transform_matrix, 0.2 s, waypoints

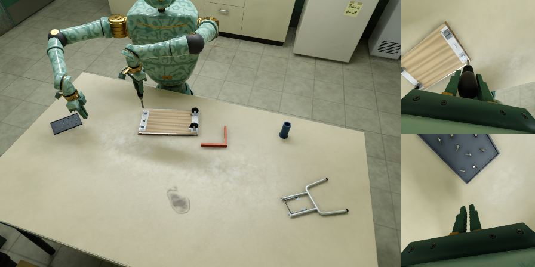R 505 -387 831, 5 19 -98, -100 -5 -7, 8. L 403 -106 936, 0 0 -100, -71 -70 0, 34. Base. Camera 1477 246 1854, -65 -2 -76, -4 100 1
right matrix: 0.060 -0.997 0.055 0.505 -0.980 -0.048 0.195 -0.387 -0.192 -0.065 -0.979 0.831; gripper: 0.008
left matrix: 0.704 -0.710 -0.002 0.403 -0.710 -0.704 -0.003 -0.106 0.001 0.003 -1.000 0.936; gripper: 0.034
base: 0.000 0.000 0.000

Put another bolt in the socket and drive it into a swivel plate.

right matrix: -0.092 -0.995 0.047 0.507 -0.982 0.098 0.160 -0.405 -0.164 -0.032 -0.986 0.831; gripper: 0.009
left matrix: 0.704 -0.710 -0.002 0.403 -0.710 -0.704 -0.003 -0.106 0.001 0.004 -1.000 0.937; gripper: 0.024
